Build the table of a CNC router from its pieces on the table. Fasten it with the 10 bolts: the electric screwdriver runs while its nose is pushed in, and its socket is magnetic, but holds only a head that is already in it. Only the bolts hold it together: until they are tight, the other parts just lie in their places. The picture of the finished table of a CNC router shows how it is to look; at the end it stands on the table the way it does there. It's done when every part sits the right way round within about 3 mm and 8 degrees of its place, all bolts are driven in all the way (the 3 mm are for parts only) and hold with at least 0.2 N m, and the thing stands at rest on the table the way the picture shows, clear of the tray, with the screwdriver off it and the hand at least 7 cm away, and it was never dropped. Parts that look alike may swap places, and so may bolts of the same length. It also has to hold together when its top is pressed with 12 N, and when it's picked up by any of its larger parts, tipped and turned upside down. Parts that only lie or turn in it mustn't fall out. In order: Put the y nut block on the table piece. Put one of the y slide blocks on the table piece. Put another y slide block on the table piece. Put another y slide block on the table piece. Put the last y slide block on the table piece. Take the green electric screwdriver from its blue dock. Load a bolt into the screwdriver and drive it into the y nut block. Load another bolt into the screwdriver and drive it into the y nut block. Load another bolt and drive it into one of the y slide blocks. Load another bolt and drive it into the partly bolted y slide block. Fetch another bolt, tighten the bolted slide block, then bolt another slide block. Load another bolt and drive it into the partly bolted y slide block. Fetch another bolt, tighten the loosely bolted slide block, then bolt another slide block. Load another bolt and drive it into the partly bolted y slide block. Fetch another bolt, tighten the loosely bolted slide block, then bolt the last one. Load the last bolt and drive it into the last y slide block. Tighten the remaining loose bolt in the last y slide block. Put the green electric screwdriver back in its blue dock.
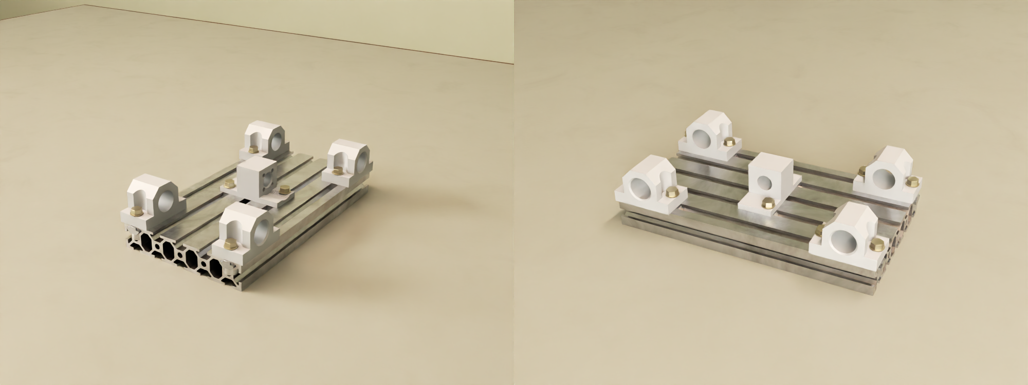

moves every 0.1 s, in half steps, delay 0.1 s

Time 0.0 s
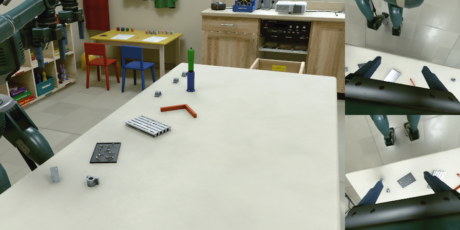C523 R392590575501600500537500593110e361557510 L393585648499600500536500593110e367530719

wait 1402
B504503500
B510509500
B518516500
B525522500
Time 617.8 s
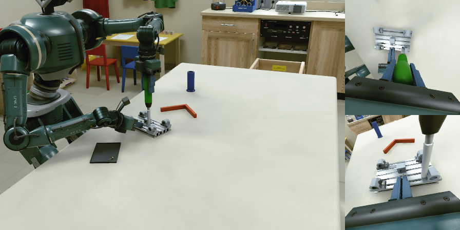C523 R464665605558547566575500434003e363646540 L474623594499600500563501422036e478570670

hold
L500500500
hold
hold
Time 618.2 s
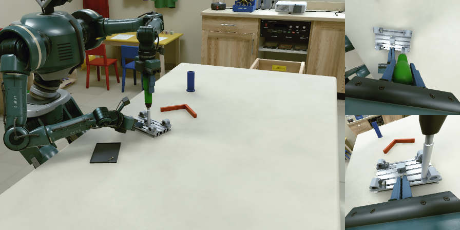C523 R464665605558547566575500434003e363646539 L474623594499600500563501422036e478570669

hold
hold
hold
hold
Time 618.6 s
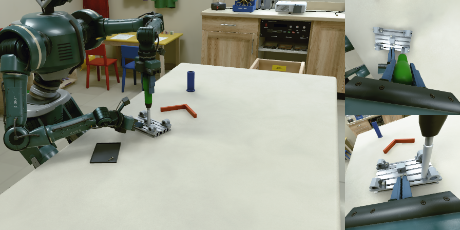C523 R464665605558547566575500434003e363646539 L474623594499600500563501422036e478570669

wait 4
L500500500
L500504500
L500506500
L500510500
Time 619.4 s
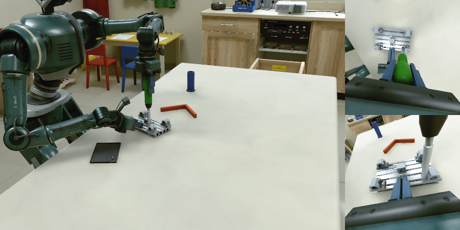C523 R464665605558547566575500434003e363646539 L474624594499600500563501422036e478571669

hold
L500508500
hold
hold
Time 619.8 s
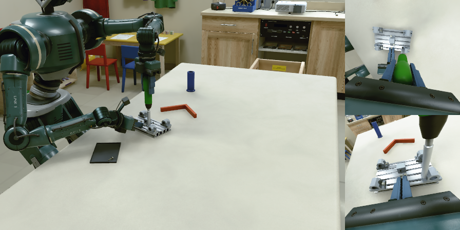C523 R464665605558547566575500434003e363646540 L474624594499600500563501422036e478571669

hold
hold
L500508500
hold
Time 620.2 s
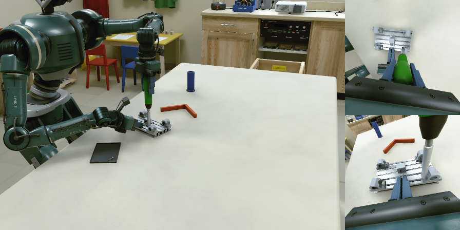C523 R464665605558547566575500434003e363646540 L474624594499600500563501422036e478571669

hold
hold
L500508500
hold
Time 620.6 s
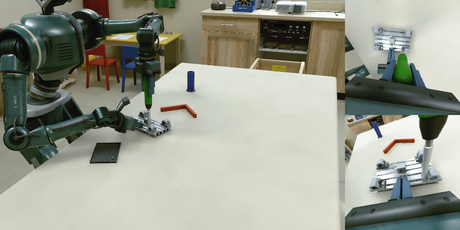C523 R464665605558547566575500434003e363646540 L474624594499600500563501422036e478571669

hold
hold
L500508500
hold
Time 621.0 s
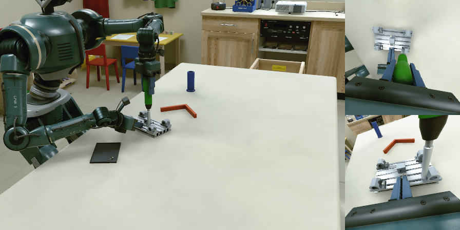C523 R464665605558547566575500434003e363646540 L474624594499600500563501422036e478571669

hold
L501508502
hold
hold
